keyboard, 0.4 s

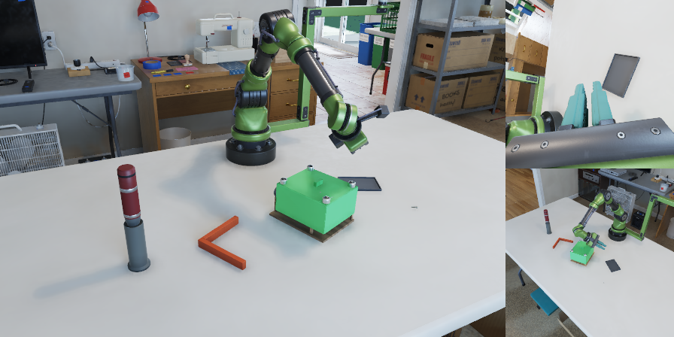R 268 415 1015, 33 57 75, 50 57 -65, 12. Camera 581, 0 44 90, 100 -1 0

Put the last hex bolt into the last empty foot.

> d17 f15 s7 k12 q19 l9
